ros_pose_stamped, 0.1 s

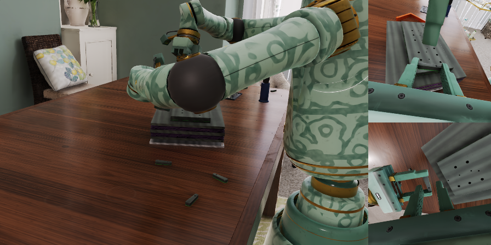R 468 61 188, -1 37 -93, 0 -93 -37, 26. L 457 93 142, -5 -92 -39, -100 5 1, 42. Base. Camera 97 986 391, 34 -89 -31, -93 -37 4
right_pose: {position: {x: 0.4678, y: 0.0607, z: 0.1881}, orientation: {x: -0.982, y: -0.001, z: 0.003, w: 0.190}}
right_gripper: {position: 0.0256}
left_pose: {position: {x: 0.4572, y: 0.0934, z: 0.1425}, orientation: {x: 0.576, y: -0.603, z: 0.376, w: 0.403}}
left_gripper: {position: 0.0424}
base: {forward: 0.0000, left: 0.0000, turn_left: 0.000}

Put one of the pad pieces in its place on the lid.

right_pose: {position: {x: 0.4674, y: 0.0609, z: 0.1886}, orientation: {x: -0.982, y: -0.001, z: 0.003, w: 0.191}}
left_pose: {position: {x: 0.4595, y: 0.0875, z: 0.1427}, orientation: {x: 0.577, y: -0.596, z: 0.380, w: 0.410}}
left_gripper: {position: 0.0325}
